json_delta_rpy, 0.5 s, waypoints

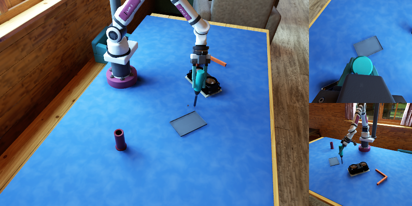R 435 -98 150, 16 -48 -86, -94 -33 1, 33. Camera 486 -901 814, -22 67 -71, 95 31 0

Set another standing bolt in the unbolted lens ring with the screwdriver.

{"arm": {"position": {"x": -0.4, "y": 0.1, "z": -1.7}, "rotation": {"roll": 0.0, "pitch": 0.0, "yaw": 0.1}, "grip": 0.00}}
